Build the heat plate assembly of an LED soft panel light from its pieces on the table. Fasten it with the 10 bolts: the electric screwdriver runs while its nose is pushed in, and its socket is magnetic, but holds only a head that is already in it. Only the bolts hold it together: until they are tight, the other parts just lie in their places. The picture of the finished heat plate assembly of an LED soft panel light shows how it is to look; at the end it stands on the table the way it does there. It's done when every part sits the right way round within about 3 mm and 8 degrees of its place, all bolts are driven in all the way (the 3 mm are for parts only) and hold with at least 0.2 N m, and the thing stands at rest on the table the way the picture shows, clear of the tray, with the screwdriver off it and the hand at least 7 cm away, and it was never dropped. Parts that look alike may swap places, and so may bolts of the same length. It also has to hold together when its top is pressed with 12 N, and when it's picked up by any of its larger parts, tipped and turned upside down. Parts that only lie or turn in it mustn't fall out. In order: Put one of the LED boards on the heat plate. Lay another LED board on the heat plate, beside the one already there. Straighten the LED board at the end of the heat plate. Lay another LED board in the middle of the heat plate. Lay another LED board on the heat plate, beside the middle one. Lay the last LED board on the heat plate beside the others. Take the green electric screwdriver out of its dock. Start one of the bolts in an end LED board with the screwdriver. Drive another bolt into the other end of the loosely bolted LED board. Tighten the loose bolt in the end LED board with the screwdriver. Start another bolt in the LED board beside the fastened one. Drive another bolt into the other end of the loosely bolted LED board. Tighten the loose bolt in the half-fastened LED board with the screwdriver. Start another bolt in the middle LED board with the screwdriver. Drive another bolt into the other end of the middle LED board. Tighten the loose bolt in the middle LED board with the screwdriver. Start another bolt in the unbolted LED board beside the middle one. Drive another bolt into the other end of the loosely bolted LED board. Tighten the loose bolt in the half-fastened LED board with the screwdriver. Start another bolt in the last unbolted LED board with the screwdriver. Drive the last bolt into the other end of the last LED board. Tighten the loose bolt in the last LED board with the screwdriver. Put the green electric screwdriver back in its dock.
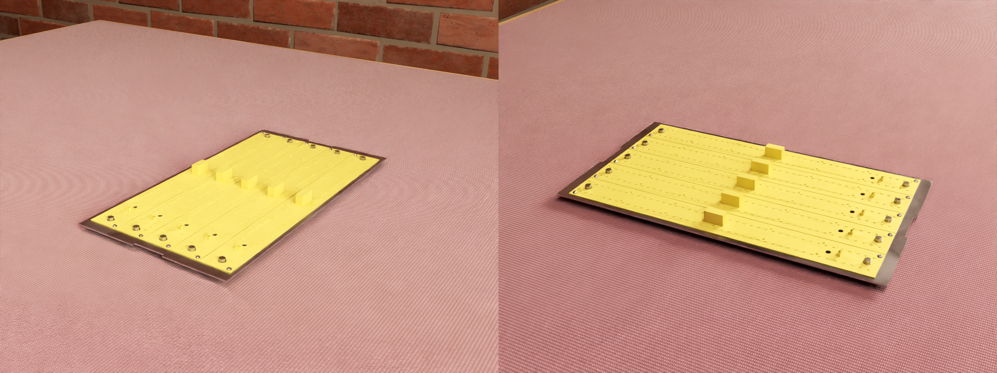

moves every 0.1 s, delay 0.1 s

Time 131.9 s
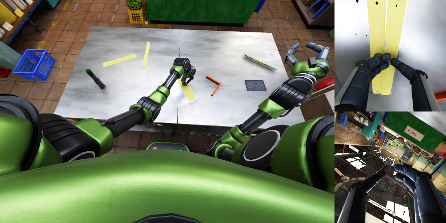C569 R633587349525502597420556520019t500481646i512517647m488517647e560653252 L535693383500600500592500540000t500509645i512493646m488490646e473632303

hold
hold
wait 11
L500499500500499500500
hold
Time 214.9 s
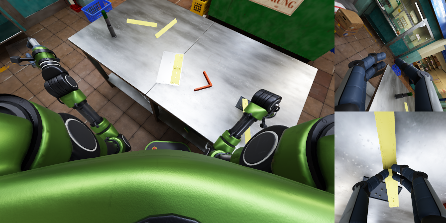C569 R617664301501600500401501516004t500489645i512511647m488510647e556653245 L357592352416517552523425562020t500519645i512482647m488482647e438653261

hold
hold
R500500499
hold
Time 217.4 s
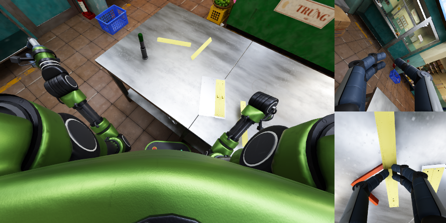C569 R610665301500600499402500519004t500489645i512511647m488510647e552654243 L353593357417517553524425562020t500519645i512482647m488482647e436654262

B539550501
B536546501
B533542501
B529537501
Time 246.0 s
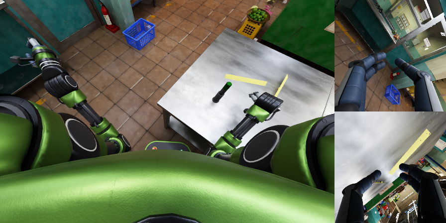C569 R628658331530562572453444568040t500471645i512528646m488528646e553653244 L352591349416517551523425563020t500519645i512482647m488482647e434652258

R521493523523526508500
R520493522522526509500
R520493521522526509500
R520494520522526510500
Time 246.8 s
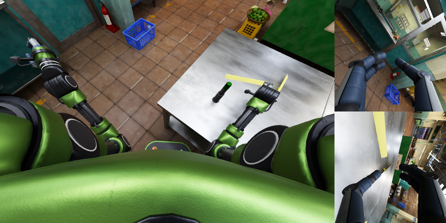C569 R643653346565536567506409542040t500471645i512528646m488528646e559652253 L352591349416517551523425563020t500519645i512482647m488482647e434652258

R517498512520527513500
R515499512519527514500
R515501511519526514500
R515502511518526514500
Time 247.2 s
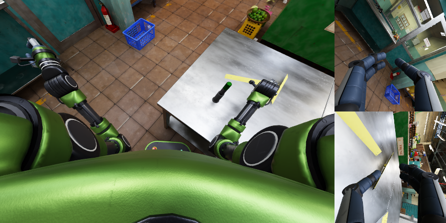C569 R649653351579533552530406514040t500471645i512528646m488528646e563651259 L352591349416517551523425563020t500519645i512482647m488482647e434652258

R515504510518526514500
R513503510518526515500
R512504510517526516500
R511505510517526516500
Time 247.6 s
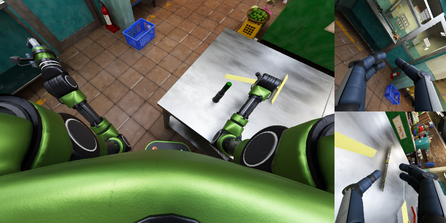C569 R654654354585537536544411487040t500471645i512528646m488528646e568649265 L352591349416517551523425563020t500519645i512482647m488482647e434652258

R510505510516526517500
R509506510516526517500
R508505510516526518500
R507506511515526518500
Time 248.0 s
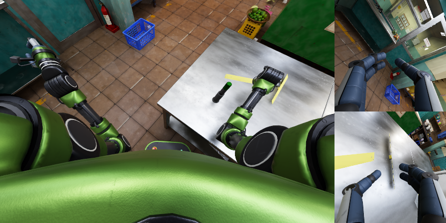C569 R657657357584551515552429452040t500471645i512528646m488528646e573645273 L352591349416517551523425563020t500519645i512482647m488482647e434652258

R507507511515526518500
R506508511514526519500
R505508511514526519500
R503507512514526520500
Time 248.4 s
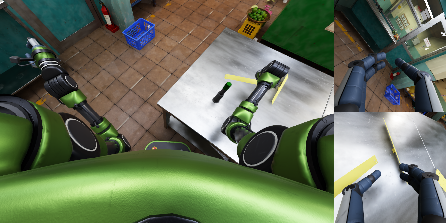C569 R660660361574568500546450426040t500471645i512528646m488528646e578641280 L352591348416517551523425563020t500519645i512482647m488482647e434652258

R502507513514526520500
R502506513513526520500
R502506514513525520500
R500505514512525520500
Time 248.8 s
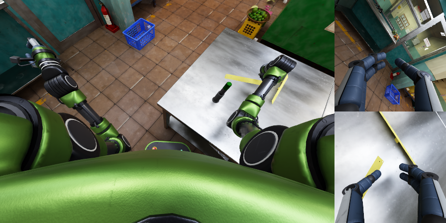C569 R660663366554584492529472409040t500471645i512528646m488528646e584635287 L352591348416517551523425563020t500519645i512482647m488482647e434652258

R499504515512524521500
R498503515511524520500
R498501515511522520500
R498501514510521518500
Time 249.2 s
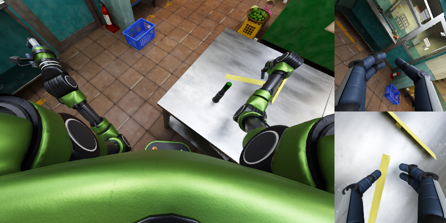C569 R659665371530595491506489401040t500471645i512528646m488528646e590629292 L352591348416517551523425563020t500519645i512482647m488482647e434652257

R498500513509518517500
R499501511507516514500
R500499509506513512500
R499499507505510510500
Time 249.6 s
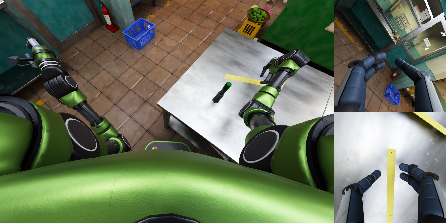C569 R658666375511599496488497401040t500471645i512528646m488528646e595624295 L352591348416517551523425563020t500519645i512482647m488482647e434652257

R500498505504508507500
R499499503502505505500
hold
hold
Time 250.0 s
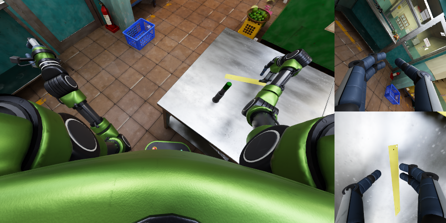C569 R658666378501600499477500403040t500471645i512528646m488528646e598622296 L352591348416517551523425563020t500519645i512482647m488482647e434652257

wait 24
R498499499t500498500i500502500m500502500
R490498499
R481497499i500502500
R474496499
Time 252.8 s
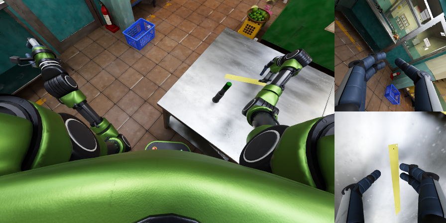C569 R657666378500600500477500403042t500470645i512529646m488529646e597622296 L352591348416517551523425563020t500519645i512482647m488482647e434652257

R471498499
R471501499
R473507499
R480514499500499500500
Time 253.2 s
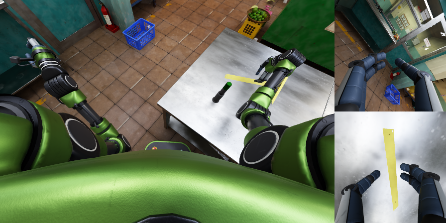C569 R650665378500600500477500403043t500469645i512530646m488530646e592627294 L352591348416517551523425563020t500519645i512482647m488482647e434652257

R488520498
R494522498
R497519498
R499511499501500500500
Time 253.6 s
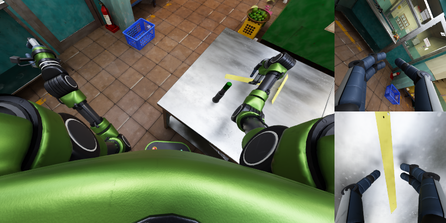C569 R643671377500600500477500403043t500469645i512530646m488530646e588630292 L352591348416517551523425563020t500519645i512482647m488482647e434652257

hold
hold
hold
hold
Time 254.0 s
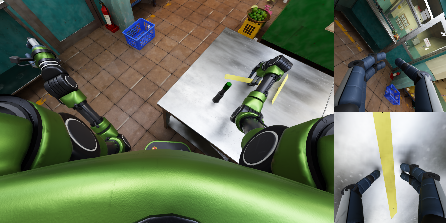C569 R643674377500600500477500403043t500469645i512530646m488530646e588631291 L352591348416517551523425563020t500519645i512482647m488482647e434652257

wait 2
Rt500505500i500495500m500495500
R500500499
Rt500510500i500490500m500490500
Rt500502500i500499500m500499500
R500500499t500511497i500492498m500492498
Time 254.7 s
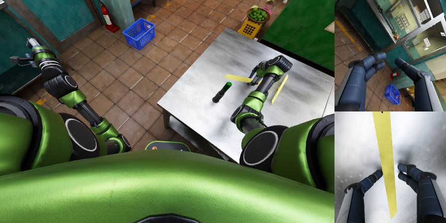C569 R643675377500600500477500403029t500477645i512523646m488523646e588631291 L352591348416517551523425563020t500519645i512482647m488482647e434652257

Rt500522491i500483494m500483494
Rt500531484i500475490m500475490
Rt500524487i500479492m500479492
Rt500511495i500488496m500487496
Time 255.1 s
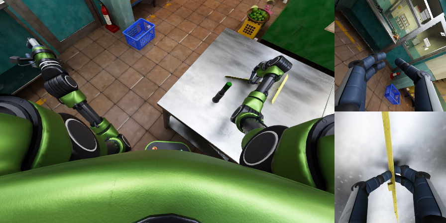C569 R643675377500600500477500403000t500497637i512508641m488509641e588631291 L352591348416517551523425563020t500519645i512482647m488482647e434652257

Rt500508498i500490497m500490497
Rt500509497i500489496m500489496
R500497499t500508497i500491496m500491496
R500496498t500508497i500490496m500490496
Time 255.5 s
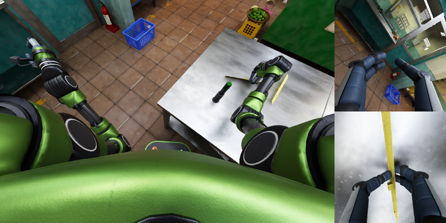C569 R643675377500600500477500403000t500496639i512508643m488508643e588631291 L352591348416517551523425563020t500519645i512482647m488482647e434652257

R500494497t500506498i500492497m500492497
R499494497t500504499i500494498m500493498
R499493496t500502501i500496499m500495499
R499494495t500499502i500498500m500498500
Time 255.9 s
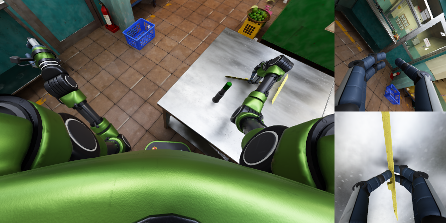C569 R643673377500600500477500403000t500495640i512508644m488508644e588631291 L352591348416517551523425563020t500519645i512482647m488482647e434652257

R499496494t500497502i500500501m500500499
R498499493t500497502m500499500
R499501494t500497502i500500501m500500501
R499503494i500501501m500502502
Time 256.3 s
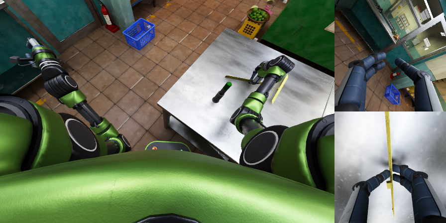C569 R643673375500600500477500403000t500492643i512509645m488509645e588632290 L352591348416517551523425563020t500519645i512482647m488482647e434652257

R499503493t500496501i500503501m500503501
R498504492t500496501
R498503491t500495502i500504501m500504501
R498502492t500492501i500507501m500507501
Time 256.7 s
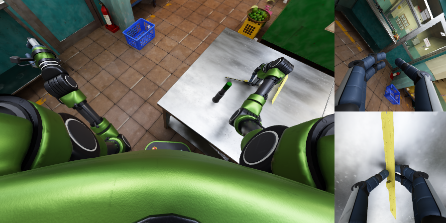C569 R643674373500600500477500403006t500488644i512511646m488511646e587633288 L352591348416517551523425563020t500519645i512482647m488482647e434652257

R499501494t500492500i500508500m500508500
R499500496t500495500i500505500m500505500
R499500497t500490500i500510500m500510500
hold
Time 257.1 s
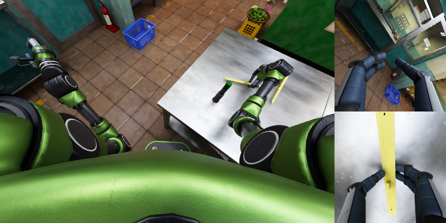C569 R642675371500600501477501403021t500480645i512519647m488518646e586635287 L352591348416517551523425563020t500519645i512482647m488482647e434652258

hold
Rm500503500
hold
Rt500495500i500505500m500506500
Rt500494500i500506500m500506500
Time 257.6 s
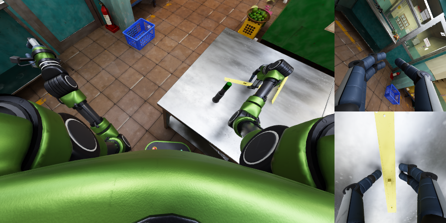C569 R642675371500600500477500403037t500472645i512527647m488527647e586635286 L352591348416517551523425563020t500519645i512482647m488482647e434652258

Rm500505500
hold
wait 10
R500495499t500502500i500498500m500498500
R501487499t500510498i500492498m500492499
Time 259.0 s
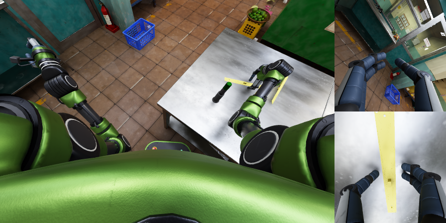C569 R642675371500600500477500403049t500466645i512532647m488533647e586635286 L352591348416517551523425563020t500519645i512482647m488482647e434652258

R505480499t500519495i500485497m500485497
R512478497t500499500i500500501m500499500
R519482494t500493502i500505501m500505501
R525487493
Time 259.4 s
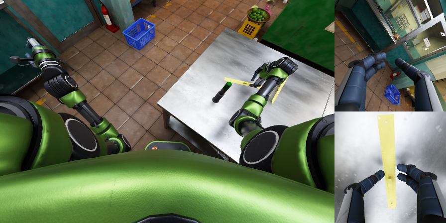C569 R644670371500600501477501403027t500478643i512523645m488523645e587634287 L352591348416517551523425563020t500519645i512482647m488482647e434652257

R525491493
R522493493
R516495494
hold
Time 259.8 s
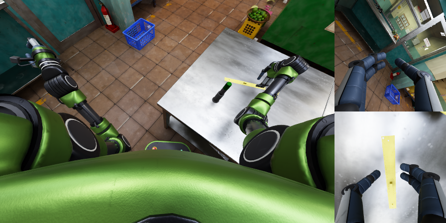C569 R651666369500600500477500403043t500469645i512530646m488530647e592630288 L352591348416517551523425563020t500519645i512482647m488482647e434652257

R503498498
hold
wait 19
R498499500t500504500i500496500m500496500
R491500501t500512500i500488500m500488500
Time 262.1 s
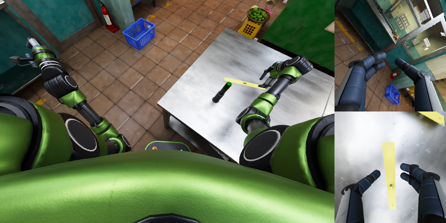C569 R654666368500600500477500403043t500469645i512530646m488530647e594630288 L352591348416517551523425563020t500519645i512482647m488482647e434652258

R481502503t500512500m500488500
R473504506500501500500t500510500i500489500m500489500
R469504508t500508497i500494498m500494498
R468504509500502500500t500519492i500485495m500485495
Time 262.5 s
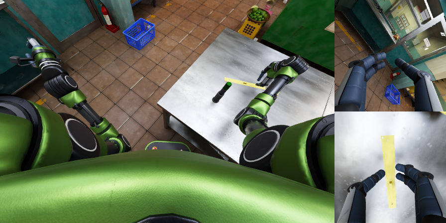C569 R651666369500600501477501403022t500480646i512520647m488519647e591632288 L352591348416517551523425563020t500519645i512482647m488482647e434652258

R469504509t500527485i500479490m500478490
R471507508t500521489i500483493m500483493
R475510507500501500500t500486507i500509504m500509504
R483515505i500510505
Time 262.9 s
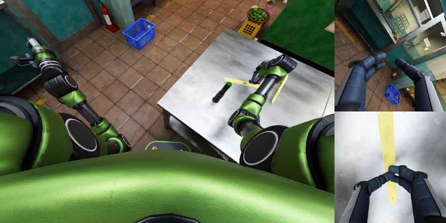C569 R639668372500600500476501403000t500500637i512505641m488504642e585635287 L352591348416517551523425563020t500519645i512482647m488482647e434652257

R491516503500501500500i500509504m500509504
R497512501
hold
hold
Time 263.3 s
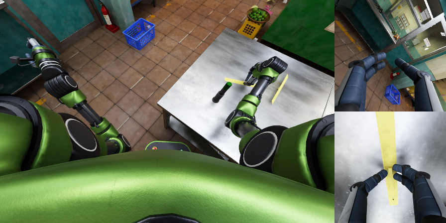C569 R635673374500600500474500403012t500485645i512514646m488514646e582636287 L352591348416517551523425563020t500519645i512482647m488482647e434652257

hold
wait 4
R499500499
hold
R499501499
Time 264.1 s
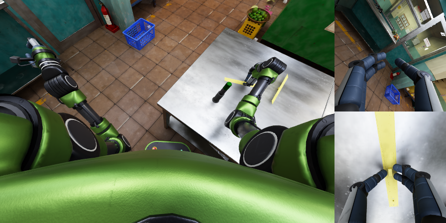C569 R635674374500600500474500403013t500485645i512515646m488514646e582636287 L352591348416517551523425563020t500519645i512482647m488482647e434652257

R500501500
R500502500
R500502500
R499502499
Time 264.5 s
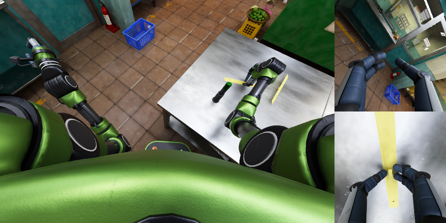C569 R635675374500600500474500403013t500485645i512515646m488514646e582636287 L352591348416517551523425563020t500519645i512482647m488482647e434652258

R500499499
hold
R500499499
Rm500501500
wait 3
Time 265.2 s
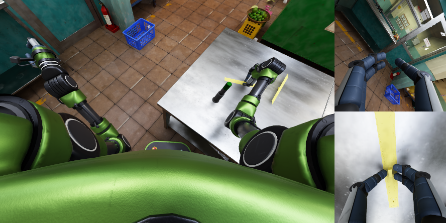C569 R635675374500600500474500403013t500485645i512515646m488515646e582636287 L352591348416517551523425563020t500519645i512482647m488482647e434652257

hold
R499499499
hold
Rt500504500i500496500m500496500
hold
Rt500499500i500496500m500496500
Rt500498500i500496500m500495500
Ri500496500
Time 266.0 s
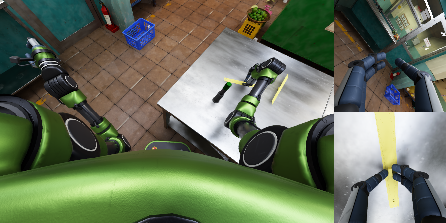C569 R635675374500600500474500403007t500487645i512511646m488511646e582636287 L352591348416517551523425563020t500519645i512482647m488482647e434652258

Ri500495500m500495500
R500499500i500495500m500495500
Rt500502499i500499499m500499499
hold
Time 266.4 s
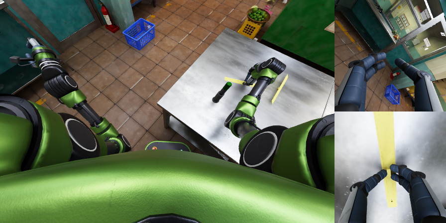C569 R635675374500600500474500403005t500484645i512507647m488507647e582636287 L352591348416517551523425563020t500519645i512482647m488482647e434652258

Rt500504499i500500499m500500499
Ri500499500m500499500
Ri500498500m500498500
Rt500502500
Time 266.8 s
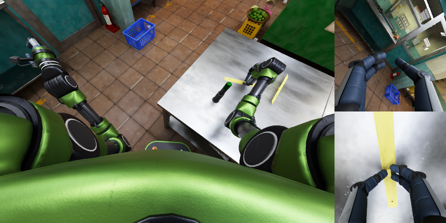C569 R635675374500600500474500403005t500486645i512508646m488508646e582636287 L352591348416517551523425563020t500519645i512482647m488482647e434652257

hold
hold
hold
hold
hold
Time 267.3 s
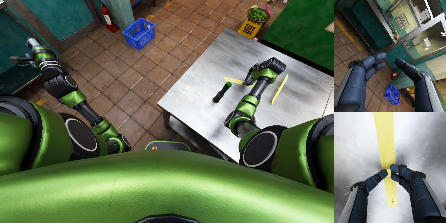C569 R635675374500600500474500403005t500486646i512508647m488508647e582636287 L352591348416517551523425563020t500519645i512482647m488482647e434652258

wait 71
R500493499
R501482498500500499500
R509470498498496495500
R520464498496490488500
R531460499494484481500
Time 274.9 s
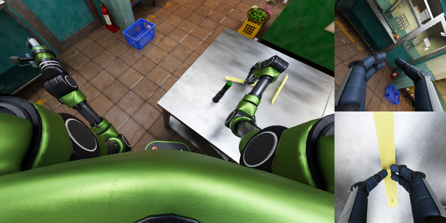C569 R635670373502600500475500403005t500486646i512508647m488508647e583636287 L352591348416517551523425563020t500519645i512482647m488482647e434652257

R538458498492481477500
R541456497491479475500
R540453496490479475500
R537451495489480475500
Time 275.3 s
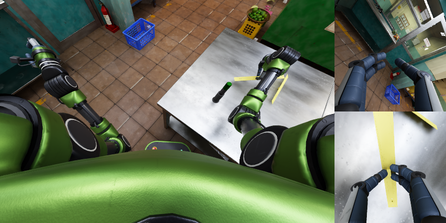C569 R648656373526596495495496400005t500486646i512508647m488508647e586632292 L352591348416517551523425563020t500519645i512482647m488482647e434652257

R534448495489480475500
R532445496488481475500
R532442496487482475500
R531439496486483475500
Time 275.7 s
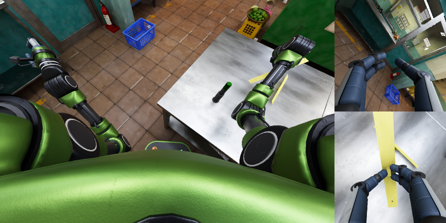C569 R661639372555583494516482403005t500486646i512508647m488508647e589628295 L352591348416517551523425563020t500519645i512482647m488482647e434652257

R530438496485484475500
R527438495484485475500
R523439491483486475500
R518438489483487475500
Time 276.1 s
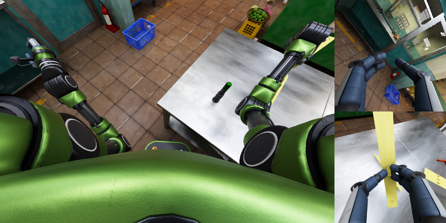C569 R671621371575565494525463411005t500486646i512508647m488508647e591623299 L352591348416517551523425563020t500519645i512482647m488482647e434652257

R513439487481488476500
R508438486480489476500
R504438484478491477500
R501438481477493477500
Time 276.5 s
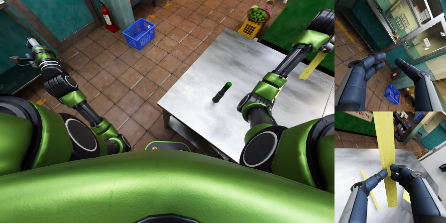C569 R678597368593536497523435427005t500486646i512508647m488508647e592620301 L352591348416517551523425563020t500519645i512482647m488482647e434652257

R499440478476495477500
R496443474474497478500
R491445470473499479500
R485451467471500482500
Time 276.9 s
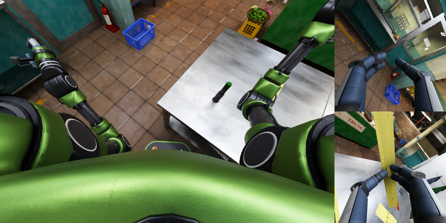C569 R678576361600509498507414450005t500486646i512508647m488507647e592619303 L352591348416517551523425563020t500519645i512482647m488482647e434652257

R480460463470501484500
R476471461469502486500
R473481461468502489500
R472492465467501492500
